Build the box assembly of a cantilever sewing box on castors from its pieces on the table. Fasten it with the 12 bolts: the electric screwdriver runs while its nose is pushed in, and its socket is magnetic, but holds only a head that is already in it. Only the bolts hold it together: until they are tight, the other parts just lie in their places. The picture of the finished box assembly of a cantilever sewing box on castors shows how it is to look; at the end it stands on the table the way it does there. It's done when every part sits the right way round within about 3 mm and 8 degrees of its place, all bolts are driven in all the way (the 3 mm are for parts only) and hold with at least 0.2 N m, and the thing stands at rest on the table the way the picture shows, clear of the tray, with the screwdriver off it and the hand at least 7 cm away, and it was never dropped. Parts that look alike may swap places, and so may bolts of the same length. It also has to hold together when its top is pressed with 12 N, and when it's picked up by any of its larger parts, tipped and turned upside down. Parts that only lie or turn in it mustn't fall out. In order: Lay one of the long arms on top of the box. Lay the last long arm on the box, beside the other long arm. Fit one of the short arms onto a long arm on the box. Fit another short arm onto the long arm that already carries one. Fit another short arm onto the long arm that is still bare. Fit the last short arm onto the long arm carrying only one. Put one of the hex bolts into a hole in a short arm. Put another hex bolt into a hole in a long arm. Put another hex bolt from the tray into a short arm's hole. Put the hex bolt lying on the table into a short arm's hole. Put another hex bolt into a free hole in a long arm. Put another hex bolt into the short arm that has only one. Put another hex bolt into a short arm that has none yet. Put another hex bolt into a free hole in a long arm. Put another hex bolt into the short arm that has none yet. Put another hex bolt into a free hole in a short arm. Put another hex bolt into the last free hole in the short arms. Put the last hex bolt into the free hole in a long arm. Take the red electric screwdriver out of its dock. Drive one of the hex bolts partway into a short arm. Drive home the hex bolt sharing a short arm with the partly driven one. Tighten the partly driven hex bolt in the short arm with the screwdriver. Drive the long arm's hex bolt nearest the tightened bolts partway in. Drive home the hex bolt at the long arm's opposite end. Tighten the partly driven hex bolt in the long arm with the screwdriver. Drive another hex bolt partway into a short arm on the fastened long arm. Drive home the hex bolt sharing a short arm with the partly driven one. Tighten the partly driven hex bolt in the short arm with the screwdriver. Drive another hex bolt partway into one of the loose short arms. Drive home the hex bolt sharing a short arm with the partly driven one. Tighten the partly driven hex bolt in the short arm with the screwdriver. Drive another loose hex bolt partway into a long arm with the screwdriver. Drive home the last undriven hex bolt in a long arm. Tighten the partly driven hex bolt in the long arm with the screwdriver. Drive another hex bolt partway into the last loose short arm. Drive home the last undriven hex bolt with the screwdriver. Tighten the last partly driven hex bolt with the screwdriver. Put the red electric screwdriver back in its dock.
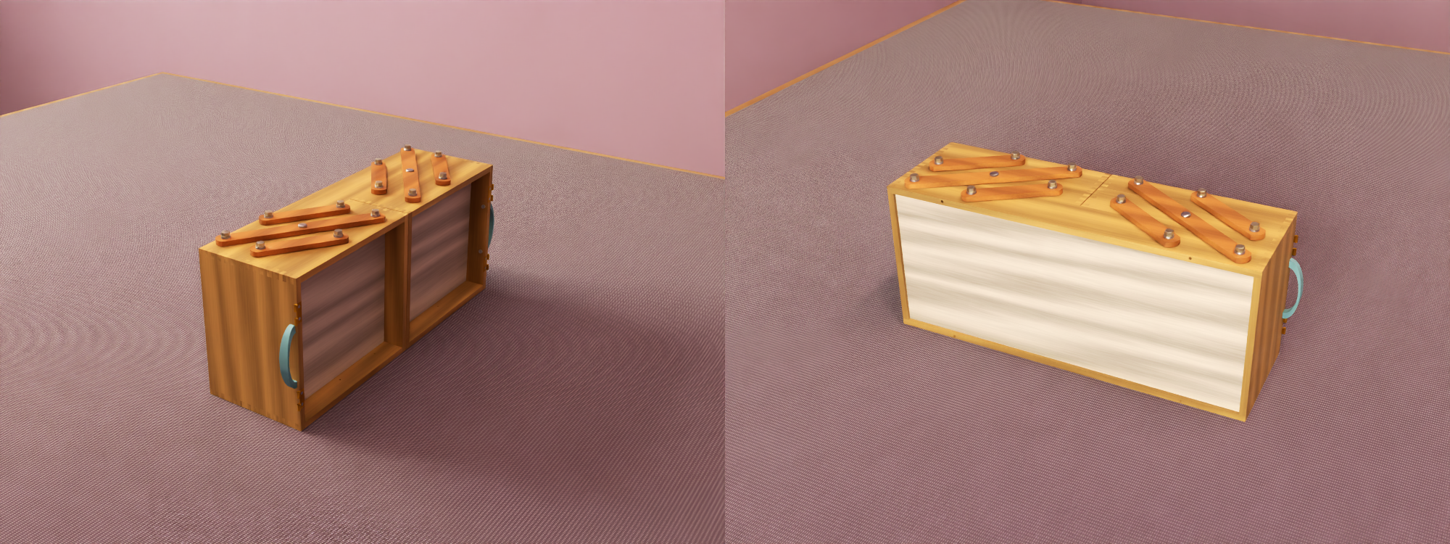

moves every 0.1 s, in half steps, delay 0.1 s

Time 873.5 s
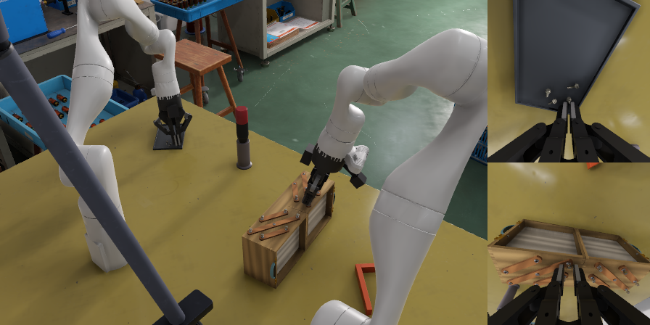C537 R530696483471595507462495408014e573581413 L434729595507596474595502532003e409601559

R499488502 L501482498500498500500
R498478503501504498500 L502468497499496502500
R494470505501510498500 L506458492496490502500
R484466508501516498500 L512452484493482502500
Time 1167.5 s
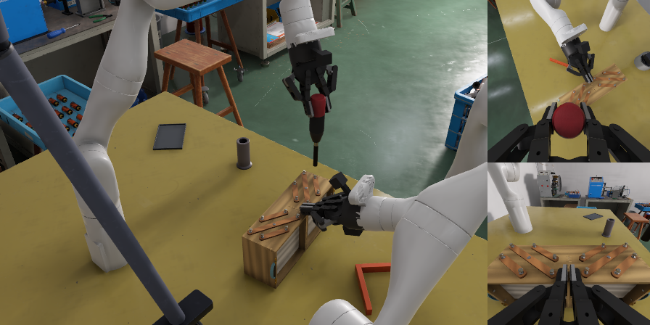C537 R528699475423536552556500583004e595595411 L537650507523586455409502459036e455572499

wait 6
L500504500
L500510500
L500512500
L500512500
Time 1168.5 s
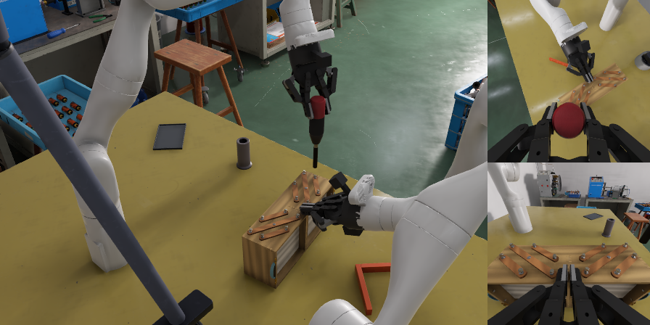C537 R528699475423536552556500583004e595595411 L537652507523586455409502459036e455572499

L500512500
L500514500
L500512500
R500510497 L500512500
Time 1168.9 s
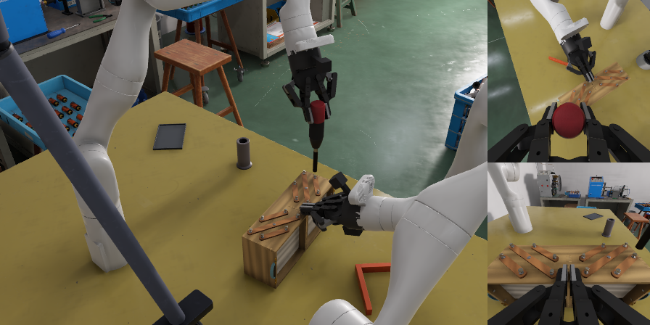C537 R528699475423536552556500583004e595595411 L537655507523586455409502459036e456572499

L500512500
L500512500
hold
hold
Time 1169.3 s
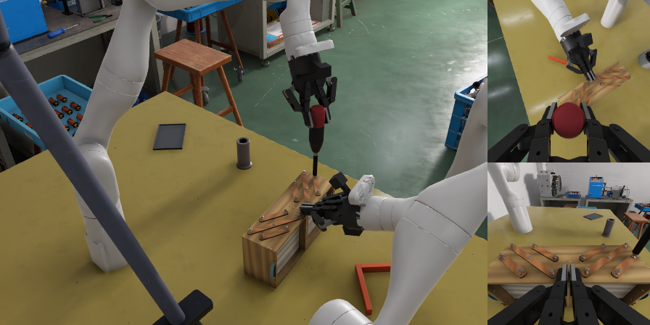C537 R528699475423536552556500583003e595595411 L537658507523586455409502459036e456573499

hold
hold
Le493498510
hold
hold
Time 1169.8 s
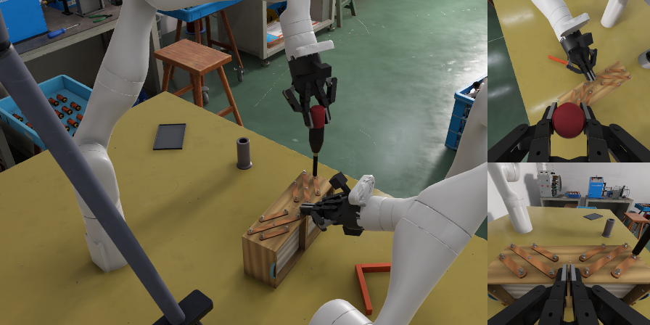C537 R528699475423536552556500583003e595595411 L537658507523586455409502459036e456573500

hold
hold
hold
hold
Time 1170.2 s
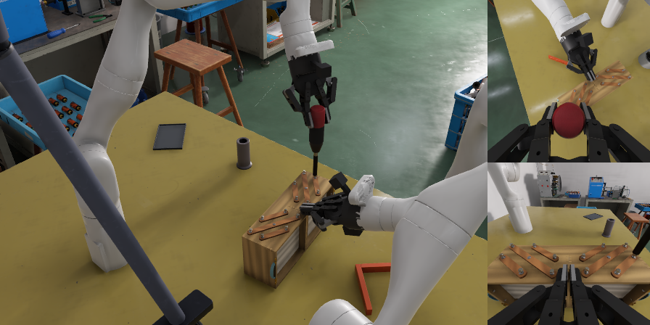C537 R528699475423536552556500583004e595595411 L537658507523586455409502459036e456573500

hold
hold
hold
L500500500
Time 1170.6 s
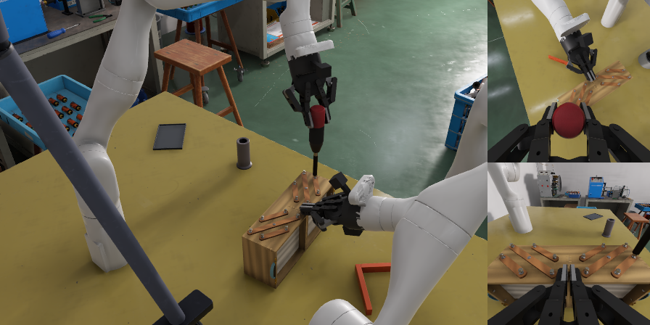C537 R528699475423536552556500583004e595595411 L537658507523586455409502459036e455573500

hold
R500508497 L500500500
L500500500
R498510499 L500502500
hold
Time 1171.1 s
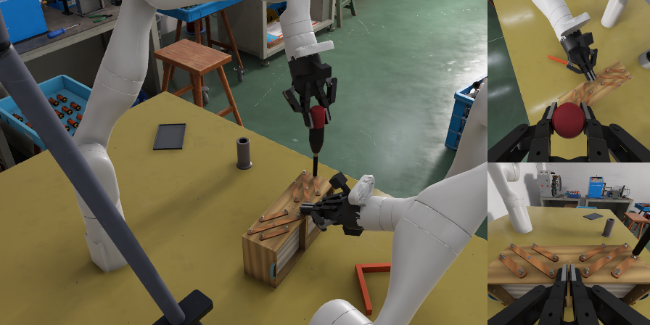C537 R528699475423536552556500583004e595595411 L537658507523586455409502459036e456573500

L502502501
R500508497 L503502502
hold
R500512497 L503504500
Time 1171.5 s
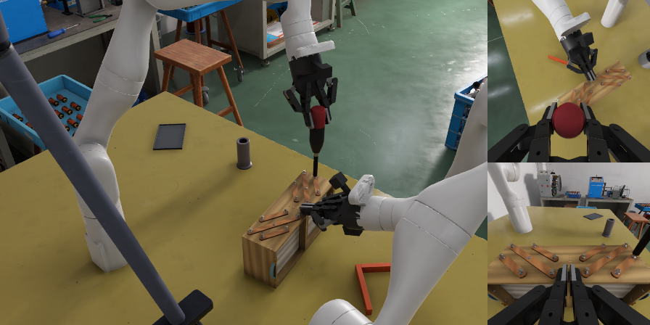C537 R528699475423536552556500583004e595595411 L537658507522586455409502459036e456573501

R500510497
L500500500
hold
hold
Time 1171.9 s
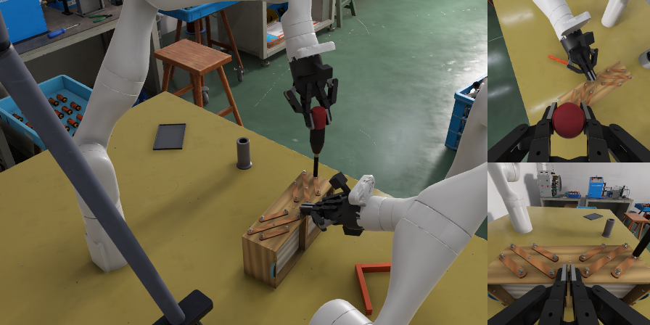C537 R528699475423536552556500583003e595595411 L538659507522586455409502459036e456573501

hold
R500508497
R498510499
R500508497
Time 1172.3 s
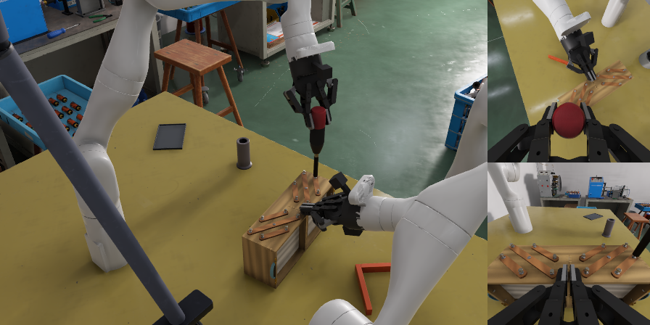C537 R528699475423536552556500583004e595595411 L538659507523586455409502459036e456573501

R500510497
hold
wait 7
L500502500
R500508497 L500508500
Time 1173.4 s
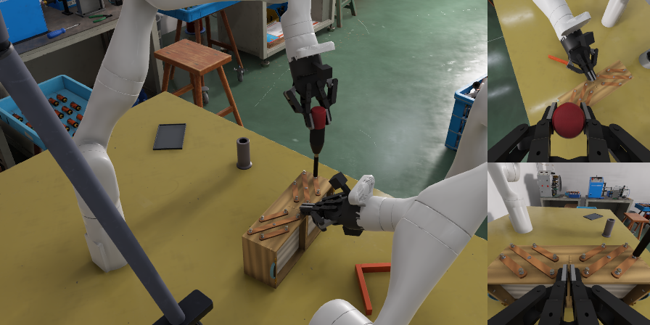C537 R528699475423536552556500583004e595595411 L538659507522586455409502459036e456573501

R500510497 L499512502
hold
R501508498
R500510497 L500508500
